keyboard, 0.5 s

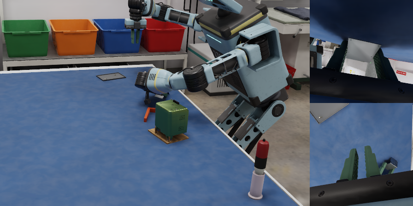R -80 566 2312, 0 100 1, 96 0 28, 14. L 72 791 2112, 45 56 69, -84 0 55, 48. Base. Camera 807, 2 37 93, 100 -5 0

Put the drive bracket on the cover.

L> d1 r10 x10
